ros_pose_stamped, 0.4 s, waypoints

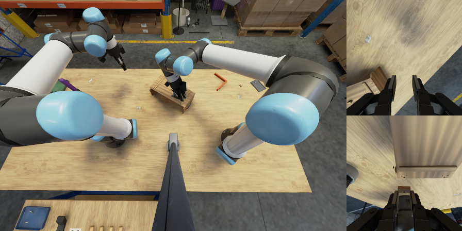R 289 -58 194, -27 -40 -87, 83 -55 -1, 21. L 482 336 262, 3 -4 -100, 82 57 0, 30. Camera -103 0 839, 38 0 -93, 1 -100 0
right_pose: {position: {x: 0.2888, y: -0.0578, z: 0.1937}, orientation: {x: 0.853, y: 0.458, z: -0.223, w: 0.116}}
right_gripper: {position: 0.0206}
left_pose: {position: {x: 0.4815, y: 0.3357, z: 0.2625}, orientation: {x: 0.463, y: 0.886, z: -0.012, w: 0.021}}
left_gripper: {position: 0.0303}

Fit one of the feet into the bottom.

right_pose: {position: {x: 0.2852, y: -0.0570, z: 0.1605}, orientation: {x: 0.847, y: 0.465, z: -0.226, w: 0.124}}
right_gripper: {position: 0.0000}
left_pose: {position: {x: 0.4798, y: 0.3427, z: 0.2600}, orientation: {x: 0.463, y: 0.886, z: -0.002, w: 0.006}}
